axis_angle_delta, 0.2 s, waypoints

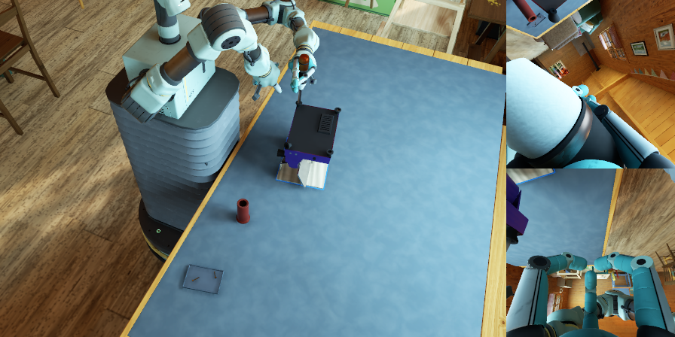R 306 192 994, 3 58 -82, -84 45 29, 13, tips 0 -15 132, 13 8 132, -13 8 132. L 434 89 1107, 23 -97 -3, 97 23 2, 17, tips 0 -20 140, 8 -8 152, -15 -8 156. Base. Camera 718 -947 2034, -24 57 -79, 92 40 1

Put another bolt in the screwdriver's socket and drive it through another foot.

right position: 0.0 0.0 0.0; rotation: 0.17 0.17 0.97 0.1; gripper: 1.4; thumb: 0.0 0.0 0.0; index: 0.0 0.0 0.0; middle: 0.0 0.0 0.0
left position: 0.0 -0.1 -0.3; rotation: -0.95 0.31 -0.06 0.9; gripper: 2.5; thumb: 0.8 -1.5 -1.2; index: 0.6 0.5 0.1; middle: 0.3 1.1 -0.3
base: 0.0 0.0 0.0
